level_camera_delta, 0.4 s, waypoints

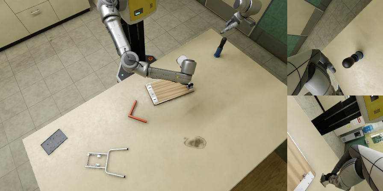R 236 999 752, 40 89 23, -45 -3 89, 0, tips 17 42 134, 17 61 135, 7 48 68, -11 46 60. L 509 898 966, -68 72 -12, -46 -55 -69, 35, tips 13 -15 134, 16 -86 136, 7 -47 80, -11 -44 71. Base. Camera 1894, -4 88 47, 100 5 0

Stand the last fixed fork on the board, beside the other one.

R497555502517519501500t511524490i505474487m500500500r500500499 L500500500500500500501t500500500i500500500m500500500r500500500 B500500500
